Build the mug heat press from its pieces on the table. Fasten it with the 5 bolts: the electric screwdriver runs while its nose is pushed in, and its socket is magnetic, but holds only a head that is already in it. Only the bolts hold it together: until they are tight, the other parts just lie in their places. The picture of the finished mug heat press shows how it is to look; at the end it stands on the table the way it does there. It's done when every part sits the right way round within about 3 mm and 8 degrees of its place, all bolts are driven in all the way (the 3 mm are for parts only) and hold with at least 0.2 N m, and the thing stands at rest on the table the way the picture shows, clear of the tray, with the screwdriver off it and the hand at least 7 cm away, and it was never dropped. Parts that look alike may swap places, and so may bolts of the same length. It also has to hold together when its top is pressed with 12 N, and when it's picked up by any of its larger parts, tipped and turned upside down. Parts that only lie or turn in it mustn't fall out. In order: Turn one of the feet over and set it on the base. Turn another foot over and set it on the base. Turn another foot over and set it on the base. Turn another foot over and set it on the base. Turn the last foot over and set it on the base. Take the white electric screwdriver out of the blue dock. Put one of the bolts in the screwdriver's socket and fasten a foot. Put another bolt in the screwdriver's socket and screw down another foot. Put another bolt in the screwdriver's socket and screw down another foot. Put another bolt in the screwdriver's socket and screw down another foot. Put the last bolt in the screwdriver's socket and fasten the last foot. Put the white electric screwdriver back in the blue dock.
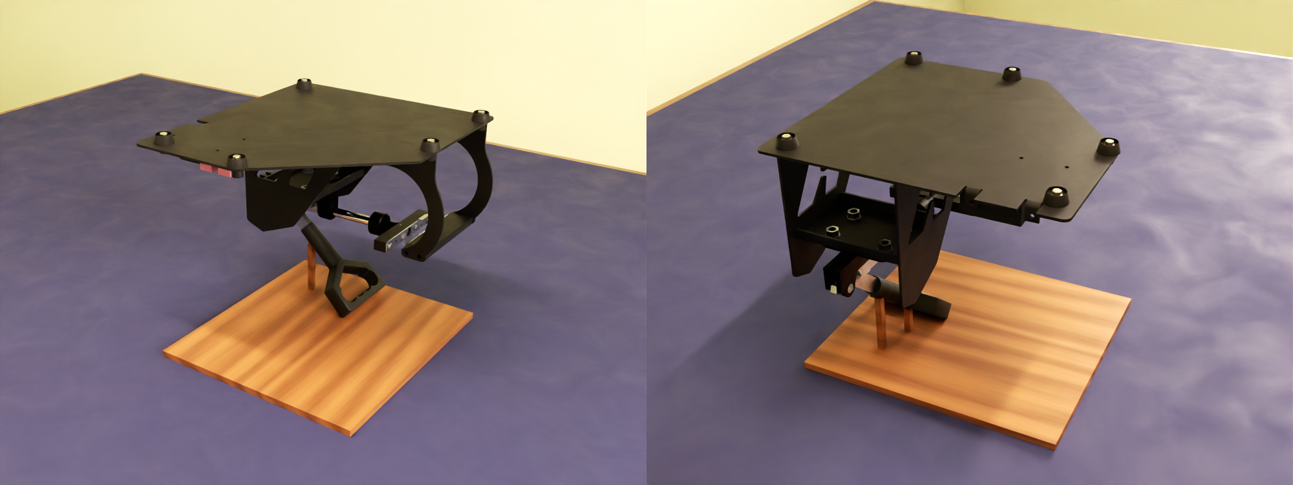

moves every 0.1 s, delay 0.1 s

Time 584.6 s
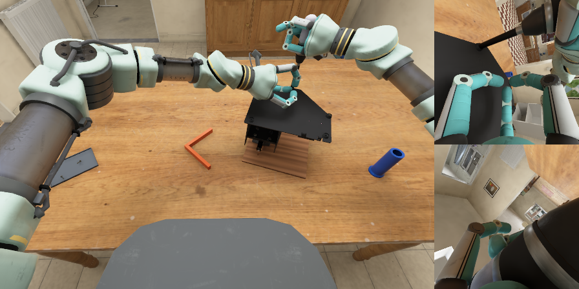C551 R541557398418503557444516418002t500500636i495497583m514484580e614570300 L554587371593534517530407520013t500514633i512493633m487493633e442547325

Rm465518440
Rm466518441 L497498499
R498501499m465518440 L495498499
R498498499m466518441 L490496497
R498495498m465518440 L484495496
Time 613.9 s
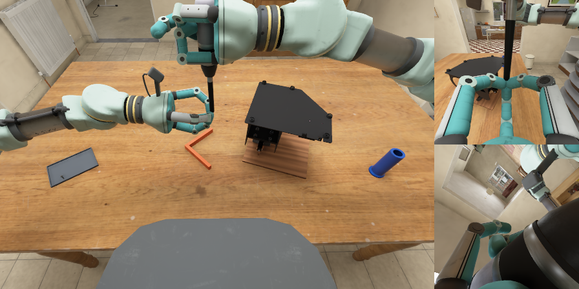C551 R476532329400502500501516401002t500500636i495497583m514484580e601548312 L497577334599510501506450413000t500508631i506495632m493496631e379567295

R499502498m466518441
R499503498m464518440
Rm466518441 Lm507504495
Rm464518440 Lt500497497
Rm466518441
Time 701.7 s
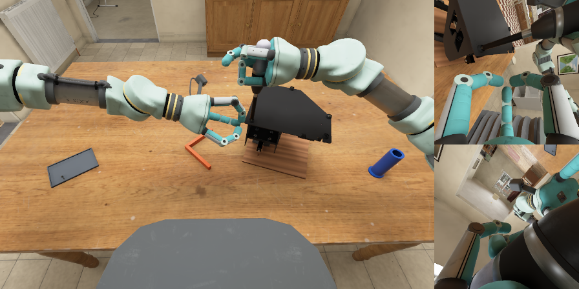C551 R503555350400501508493516402002t500500636i496497582m514484580e612574300 L514588336594534501533407515012t500514633i512493633m487493633e397544311

Ri514521441m464518442
Ri513521439m466517439
Ri514521441m465518442
Ri513521439m466517439
Ri514521441m465518442
Ri513521439m465519441
Ri514521441m465518442
Ri513521439m464518441
Ri514521441m465518442
Ri513521439m466517439
Ri514521441m465518442
Ri513521439m466517439
Ri514521441m464518441
Ri513521439m466517439
Ri514521441m465518442
Ri513521439m466517439
Ri514521441m465518442
Ri513521439m466517439
Ri514521441m465518442
Ri513521439m464518441
Ri514521441m465518442
Ri513521439m464518441
Ri514521441m465518442
Ri513521439m466517439
Ri514521441m464518442
Ri513521439m466517439
R500497498i514521441m465518442
R500496498i513521439m466517439
Ri514521441m465518442
Ri513521439m466517439
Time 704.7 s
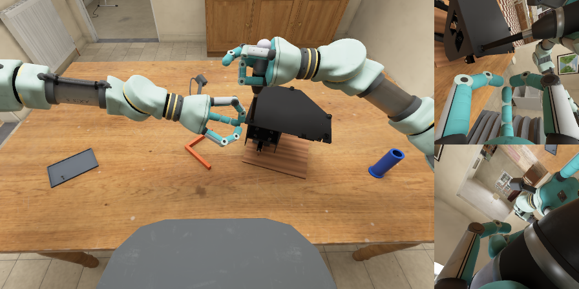C551 R503555350400501508493516402002t500500636i496497582m514484580e612574300 L514588336594534501533407515012t500514633i512493633m487493633e397544311

Ri514521441m465518442
R499498499i513521439m465519442
R499499499i514521441m465518442
R499500499i513521439m466517439
Ri514521441m465518442
R500500498i513521439m466517439
R500500498i514521441m464518442
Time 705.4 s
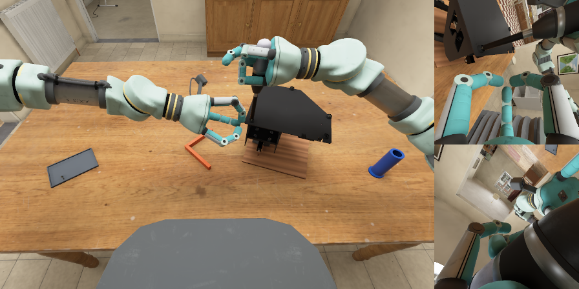C551 R503555350400501508493516402002t500500636i496497582m514484580e612574300 L514588336594534501533407515012t500514633i512493633m487493633e397544311

R500500499i513521439m466517439
R500501499i514521441m465518442
Ri513521439m466517439
R500498499i514521441m465518442
Ri513521439m465519441
Ri514521441m465518442
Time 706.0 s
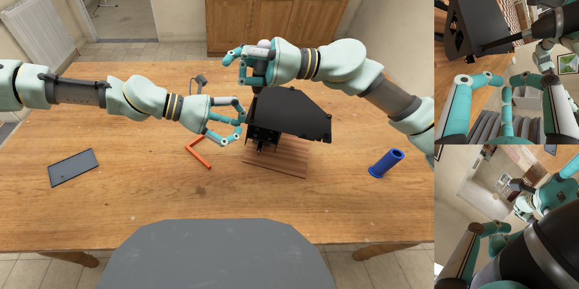C551 R503555350400501508493516402002t500500636i496497582m514484580e612574300 L514588336594534501533407515012t500514633i512493633m487493633e397544311

Ri513521439m464518441
Ri514521441m465518442
Ri513521439m466518439
Ri514521441m465518442
Ri513521439m466517439
Ri514521441m464518442
Ri513521439m466517439
Ri514521441m464518442
Ri513521439m466518439
Ri514521441m465518442
Ri513521439m466517439
Ri514521441m465518442
Ri513521439m464518441
Ri514521441m465518442
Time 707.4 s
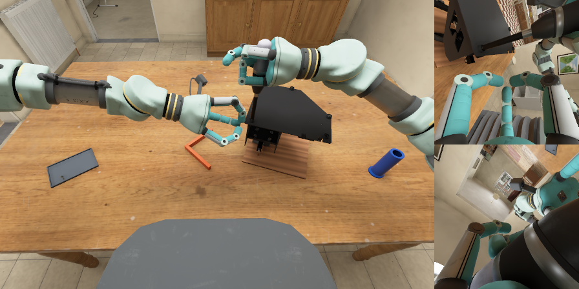C551 R503555350400501508493516402002t500500636i496497582m514484580e612575300 L514588336594534501533407515012t500514633i512493633m487493633e397544311

Ri513521439m466518439
Ri514521441m465518442
Ri513521439m466517439
Ri514521441m464518441
Ri513521439m466517439
Ri514521441m465518442
Ri513521439m465519441
Ri514521441m465518442
Ri513521439m464518441
Ri514521441m465518442
Ri513521439m466518439
Ri514521441m465518442
Ri513521439m466517439
R500497499i514521441m464518442
R500496498i513521439m466517439
R500495498i514521441m465518442
R500496498i513521439m466517439
Ri514521441m465518442
R500499499i513521439m466517439
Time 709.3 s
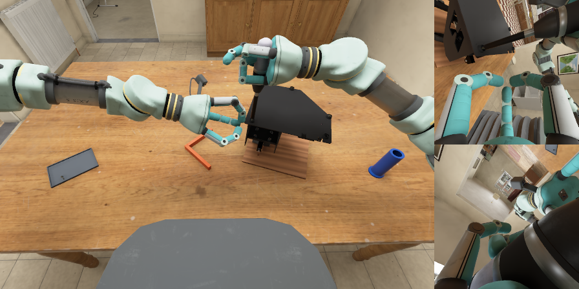C551 R503554350400501508493516402002t500500636i496497582m514484580e612574300 L514588336594534501533407515012t500514633i512493633m487493633e397544311

R500500499i514521441m465518442
R500501498i513521439m464518441
R500501498i514521441m465518442
R500501498i513521439m466518439
Ri514521441m465518442
R499501498i513521439m466517439
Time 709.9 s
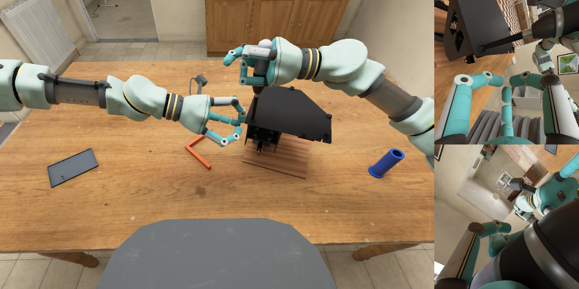C551 R503555349400501508493516402002t500500636i496497582m514484580e612575299 L514588336594534501533407515012t500514633i512493633m487493633e397544311

Ri514521441m464518442
R500498499i513521439m466517439
R500498499i514521441m465518442
Ri513521439m466517439
Ri514521441m465518442
Ri513521439m466517439
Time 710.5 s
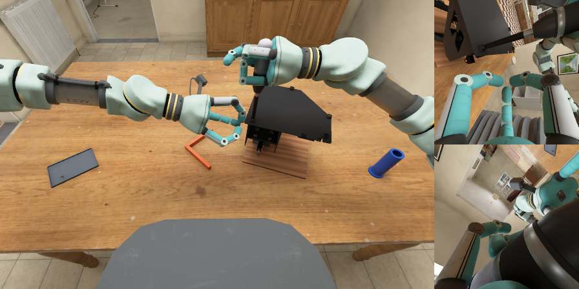C551 R503555350400501508493517402002t500500636i496497582m514484580e612574300 L514588336594534501533407515012t500514633i512493633m487493633e397544311

Ri514521441m465518442
Ri513521439m464518441
Ri514521441m465518442
Ri513521439m466518439
Ri514521441m465518442
Ri513521439m466517439
Ri514521441m464518442
Ri513521439m466517439
Ri514521441m465518442
Ri513521439m466517439
Ri514521441m465518442
Ri513521439m466517439
Ri514521441m465518442
Ri513521439m464518441
Ri514521441m465518442
Ri513521439m466518439
Ri514521441m465518442
Ri513521439m466517439
Ri514521441m464518442
Ri513521439m466517439
Ri514521441m465518442
Ri513521439m466517439
Ri514521441m465518442
Ri513521439m466517439
Ri514521441m465518442
R499498499i513521439m464518441
R499496499i514521441m465518442
R499493499i513521439m466518439
R499489500i514521441m465518442
R499486499i513521439m466517439
R500486499i514521441m464518442
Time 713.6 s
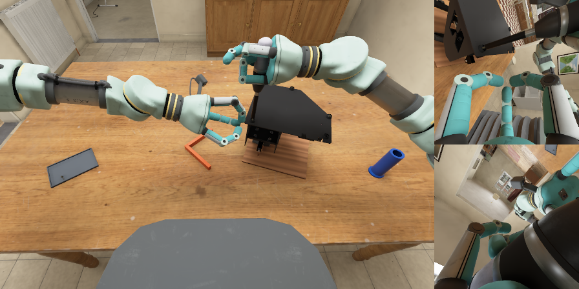C551 R503554350400501508493516402002t500500636i496497582m514484580e612574300 L514588336594534500533407515012t500514633i512493633m487493633e397544311

R500489499i513521439m466517439
R501491500i514521441m465518442
Ri513521439m466517439
Ri514521441m465518442
Ri513521439m466517439
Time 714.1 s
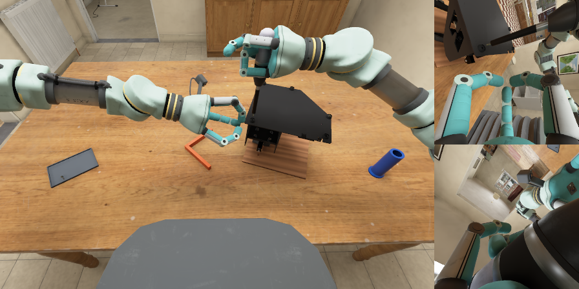C551 R504550350400501508492516402002t500500636i496497582m514484580e612571301 L514588336594534501533407515012t500514633i512493633m487493633e397544311

Ri514521441m465518442
Ri513521439m464518441
Ri514521441m465518442
Ri513521439m466518439
Ri514521441m465518442
Ri513521439m466518439
Ri514521441m464518442
Ri513521439m466517439
Ri514521441m465518442
Ri513521439m466517439
Ri514521441m465518442
Ri513521439m466517439
Ri514521441m465518442
Ri513521439m464518441
Ri514521441m465518442
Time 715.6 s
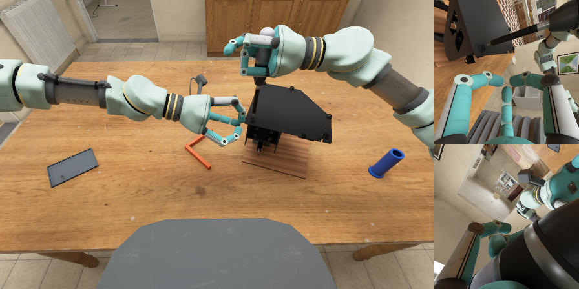C551 R504550350400501508492516402002t500500636i496497582m514484580e612571301 L514588336594534501533407515012t500514633i512493633m487493633e397544311

Ri513521439m466518439
Ri514521441m465518442
Ri513521439m466518439
Ri514521441m464518442
Ri513521439m466517439
Ri514521441m465518442
Ri513521439m466517439
Ri514521441m465518442
Ri513521439m466517439
Ri514521441m465518442
Ri513521439m464518441
Ri514521441m465518442
Ri513521439m466518439
Ri514521441m465518442
Ri513521439m466518439
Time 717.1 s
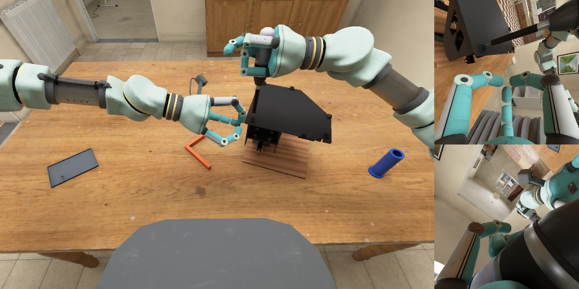C551 R504550350400501508492516402002t500500636i496497582m514484580e612571301 L514588336594534501533407515012t500514633i512493633m487493633e397544311

Ri514521441m464518442
Ri513521439m466517439
Ri514521441m465518442
Ri513521439m466517439
Ri514521441m465518442
Ri513521439m466517439
Ri514521441m465518442
Ri513521439m464518441
Ri514521441m465518442
Ri513521439m466518439
R500499498i514521441m465518442
R500500497i513521439m466518439
R500502497i514521441m464518442
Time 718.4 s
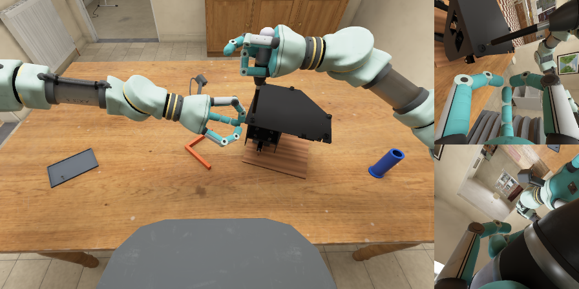C551 R504550350400501508492516402002t500500636i496497582m514484579e612571301 L514588336594534501533407515012t500514633i512493633m487493633e397544311

R499502497i513521439m466517439
R499503498i514521441m465518442
R499503498i513521439m466517439
R500503498i514521441m465518442
R500502498i513521439m466517439
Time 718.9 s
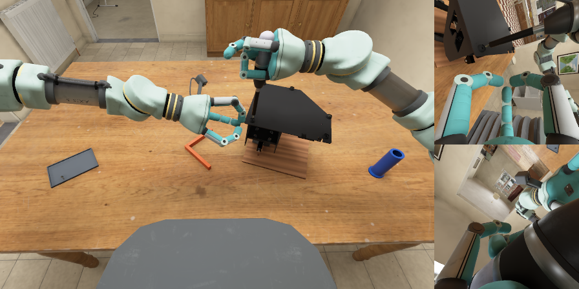C551 R504551350400501508492516402002t500500636i496497582m514484579e612572300 L514588336594534501533407515012t500514633i512493633m487493633e397544311

R500502498i514521441m465518442
R500501498i513521439m464518441
R500501498i514521441m465518442
R499500498500500499500i513521439m466518439
R499500498i514521441m465518442
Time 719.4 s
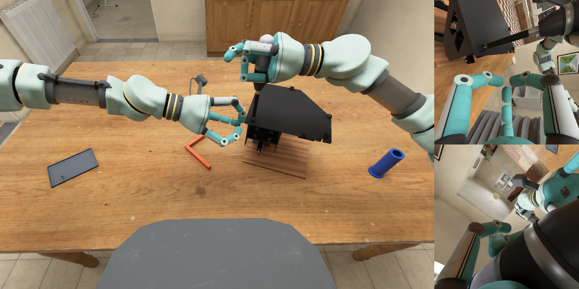C551 R504553350400501508492516402002t500500636i496497582m514484579e612573300 L514588336594534501533407515012t500514633i512493633m487493633e397544311

R499500498i513521439m466518439
R499500498i514521441m464518442
R499500499i513521439m466517439
R499500499i514521441m465518442
R499501499i513521439m466517439
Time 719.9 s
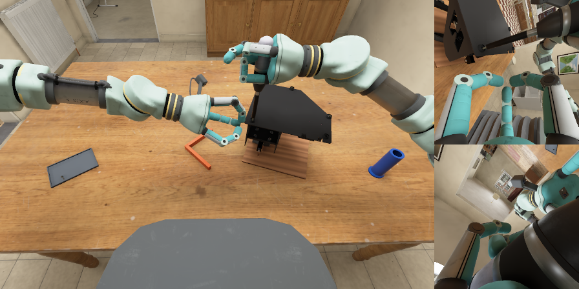C551 R504553349400501508493516402002t500500636i496497582m514484580e612574300 L514588336594534501533407515012t500514633i512493633m487493633e397544311

Ri514521441m465518442
R500498499i513521439m466517439
R500498499i514521441m465518442
Ri513521439m464518441
Ri514521441m465518442
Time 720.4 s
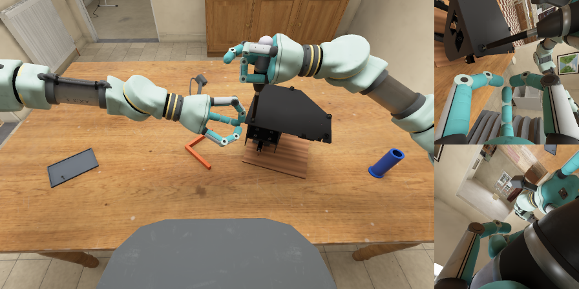C551 R504553350400502508493516402002t500500636i496497582m514484580e613573300 L514588336594534501533407515012t500514633i512493633m487493633e397544311

Ri513521439m466518439
Ri514521441m465518442
Ri513521439m466518439
Ri514521441m464518442
Ri513521439m466517439
Ri514521441m465518442
Ri513521439m466517439
Ri514521441m465518442
Ri513521439m466517439
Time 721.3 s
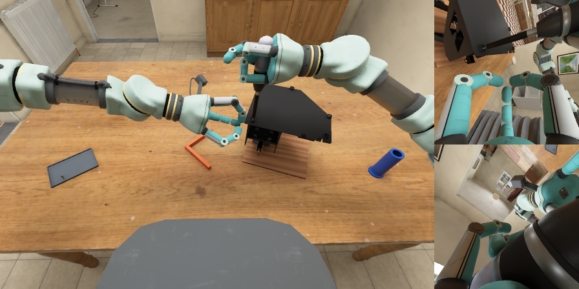C551 R504553350400501508493516402002t500500636i496497582m514484580e612573300 L514588336594534501533407515012t500514633i512493633m487493633e397544311

Ri514521441m465518442
Ri513521439m464518441
Ri514521441m465518442
Ri513521439m466518439
Ri514521441m465518442
Ri513521439m466518439
Ri514521441m464518442
Ri513521439m466517439
Ri514521441m465518442
Ri513521439m466517439
Ri514521441m465518442
Ri513521439m466517439
Ri514521441m465518442
Ri513521439m464518441
Ri514521441m465518442
Ri513521439m466518439
R500497498i514521441m465518442
R500496498i513521439m466518439
Ri514521441m464518442
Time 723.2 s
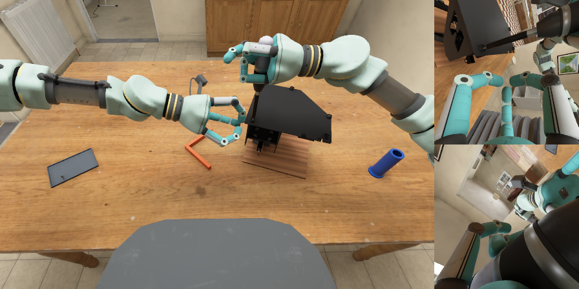C551 R504553350400501508493516402002t500500636i496497582m514484579e612573300 L514588336594534501533407515012t500514633i512493633m487493633e397544311

R499496499i513521439m466517439
Ri514521441m465518442
R499498499i513521439m466517439
R499499499i514521441m465518442
R499500499i513521439m466517439
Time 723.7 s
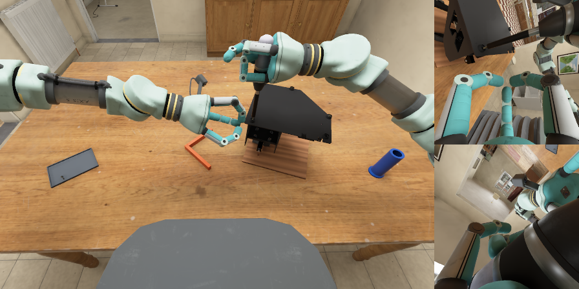C551 R504553350400501508493516402002t500500636i496497582m514484580e612573300 L514588336594534501533407515012t500514633i512493633m487493633e397544311

Ri514521441m465518442
R499500499i513521439m464518441
R499500499i514521441m465518442
R499501498i513521439m466518439
Ri514521441m465518442
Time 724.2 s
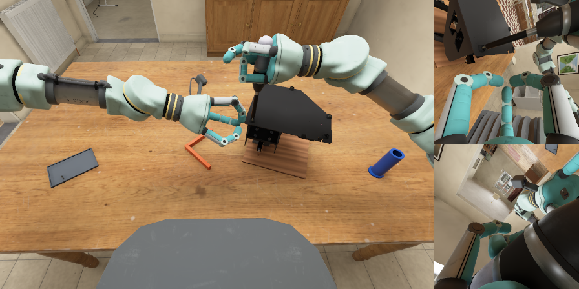C551 R503553350400501508493516402002t500500636i496497582m514484579e612574300 L514588336594534501533407515012t500514633i512493633m487493633e397544311

Ri513521439m466518439
R500500499i514521441m464518442
R500500499i513521439m466517439
R500501499i514521441m465518442
Ri513521439m466517439
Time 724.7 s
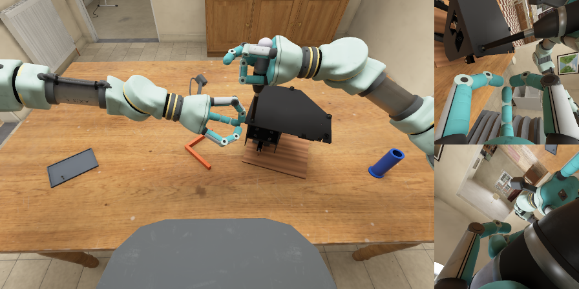C551 R503554350400501508493516402002t500500636i496497582m514484579e612574300 L514588336594534501533407515012t500514633i512493633m487493633e397544311

R499500498i514521441m465518442
R499500498i513521439m466517439
Ri514521441m465518442
R500500498i513521439m464518441
R500501499i514521441m465518442
R500502499i513521439m466518439
R500498499i514521441m465518442
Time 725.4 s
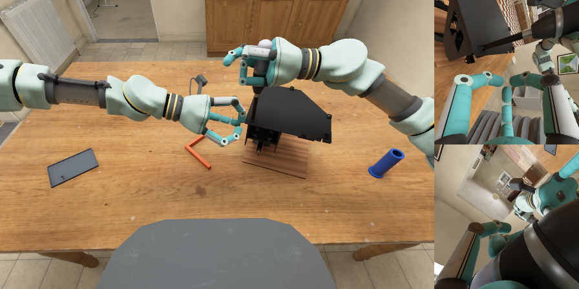C551 R503555350400501508493516402002t500500636i496497582m514484579e612575300 L514588336594534501533407515012t500514633i512493633m487493633e397544311

Ri513521440m466518439
R500498499i514521441m464518442
Ri513521439m466517439
Ri514521441m465518442
Ri513521440m466517439
Ri514521441m465518442
Ri513521440m466517439
Ri514521441m465518442
Ri513521440m464518441
Ri514521441m465518442
Ri513521440m466518439
Ri514521441m465518442
Ri513521440m466518439
Ri514521441m464518442
Ri513521440m466517439
Ri514521441m465518442
Ri513521440m466517439
Ri514521441m465518442
Ri513521440m466517439
Ri514521441m465518442
Ri513521440m464518441
Ri514521441m465518442
Ri513521440m466518439
Ri514521441m465518442
Ri513521440m466518439
Ri514521441m464518442
Ri513521440m466517439
Ri514521441m465518442
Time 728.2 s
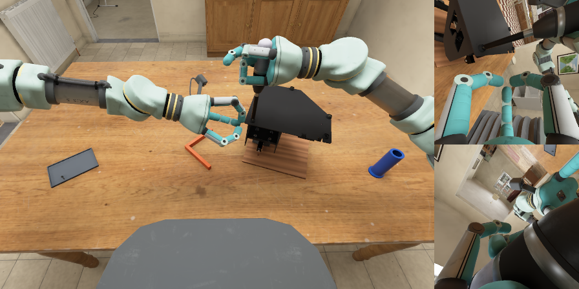C551 R503555350400502508493516402002t500500636i496497582m514484579e612574300 L514588336594534501533407515012t500514633i512493633m487493633e397544311

Ri513521440m466517439
R500499499i514521441m465518442
R500498499i513521440m466517439
R499497499i514521441m465518442
R498497499i513521440m464518441
R497497499i514521441m465518442
Ri513521439m466518439
R499499498i514521441m465518442
Ri513521439m466518439
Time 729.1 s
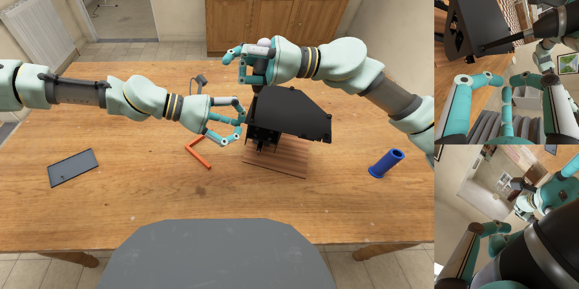C551 R503554350400501508493516402002t500500636i496497582m514484579e612574300 L514588336594534500533407515012t500514633i512493633m487493633e397544311

R500500499i514521441m464518442
Ri513521439m466518439
R499500499i514521441m465518442
Ri513521439m466517439
R500500498i514521441m465518442
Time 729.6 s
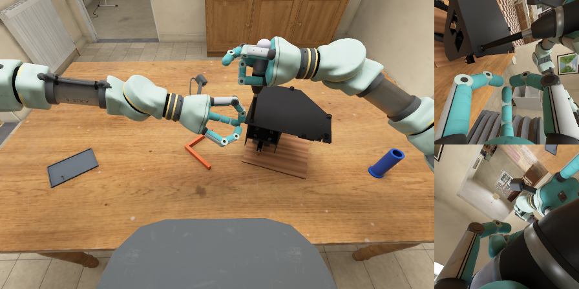C551 R503555350400501508493516402002t500500636i496497582m514484579e612575300 L514588336594534501533407515012t500514633i512493633m487493633e397544311

R500501498i513521439m466517439
R500502499i514521441m465518442
R500498499i513521440m464518441
Ri514521441m465518442
Ri513521440m466518439
Ri514521441m465518442
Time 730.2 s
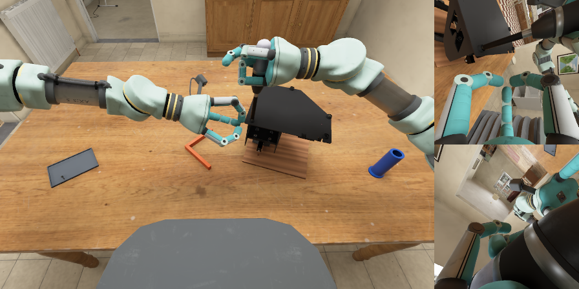C551 R503555350400502508493516402002t500500636i496497582m514484579e612574300 L514588336594534501533407515012t500514633i512493633m487493633e397544311

Ri513521439m466518439
Ri514521441m464518442
Ri513521439m466518439
Ri514521441m465518442
Ri513521439m466517439
Ri514521441m465518442
Ri513521439m466517439
Ri514521441m465518442
Ri513521439m464518441
Ri514521441m465518442
Ri513521439m466518439
Ri514521441m465518442
Ri513521439m466518439
Ri514521441m463518442
Ri513521439m466518439
Ri514521441m465518442
Ri513521439m466517439
Ri514521441m465518442
Ri513521439m466517439
Ri514521441m465518442
Ri513521439m464518441
Ri514521441m465518442
Ri513521439m466518439
Ri514521441m465518442
Ri513521439m466518439
R499497498i514521441m463518442
R499496498i513521439m466518439
Ri514521441m465518442
R499497499i513521439m466518439
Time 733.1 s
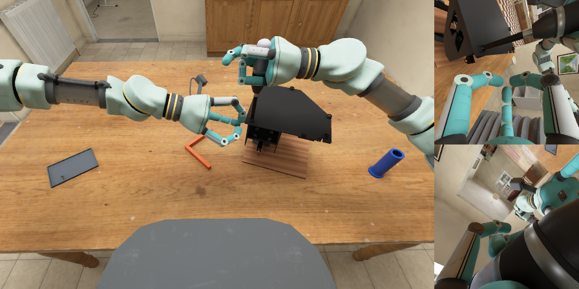C551 R503555350400501508493516402002t500500636i496497582m514484579e612574300 L514588336594534501533407515012t500514633i512493633m487493633e397544311

Ri514521441m465518442
R499499500i513521439m466517439
Ri514521441m465518442
R499500499i513521439m464518441
Ri514521441m465518442
